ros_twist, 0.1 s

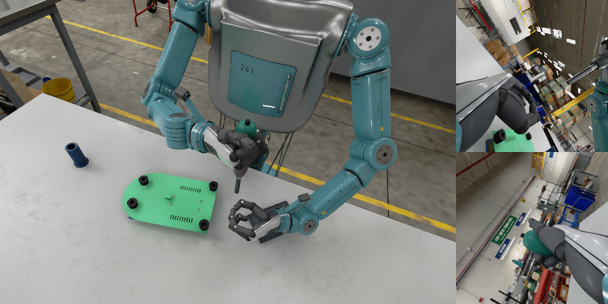R 488 117 1201, -42 81 42, 89 46 -1, 0, tips 64 96 78, 21 30 75, 5 30 61. L 513 62 928, -8 -96 28, -100 8 -3, 0, tips 18 -38 106, 19 -51 108, 6 -43 70. Base. Camera 790 129 1490, -61 -19 -77, -38 92 7

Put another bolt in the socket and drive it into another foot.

right_twist: {linear: {x: 0.001, y: -0.001, z: -0.003}, angular: {x: 0.00, y: 0.00, z: 0.00}}
right_gripper: {position: 0.000}
right_thumb: {thumb_x: 0.000, thumb_y: 0.000, thumb_z: 0.000}
right_index: {index_x: 0.000, index_y: 0.000, index_z: 0.000}
right_middle: {middle_x: 0.000, middle_y: 0.000, middle_z: 0.000}
left_twist: {linear: {x: 0.000, y: 0.000, z: 0.000}, angular: {x: 0.00, y: 0.00, z: -0.04}}
left_gripper: {position: 0.000}
left_thumb: {thumb_x: 0.000, thumb_y: 0.000, thumb_z: 0.000}
left_index: {index_x: 0.000, index_y: 0.000, index_z: 0.000}
left_middle: {middle_x: 0.000, middle_y: 0.000, middle_z: 0.000}
cmd_vel: {linear: {x: 0.000, y: 0.000}, angular: {z: 0.00}}
